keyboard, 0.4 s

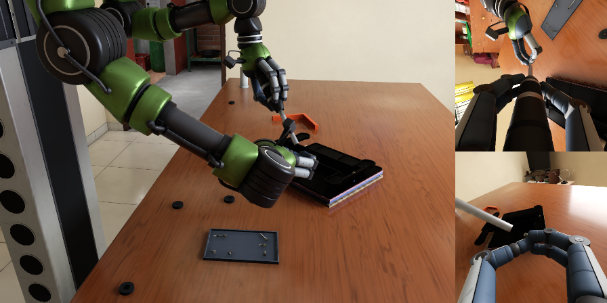R 157 364 734, 66 34 67, 66 15 -73, 0, tips 0 -4 128, 12 4 130, -12 5 130. L 102 262 828, 37 68 -64, -33 74 59, 20, tips 0 19 145, 12 -18 146, -12 -18 146. Base. Camera 511, -1 42 91, 100 2 0

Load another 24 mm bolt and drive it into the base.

L> d5 f10 s10 e1 x15
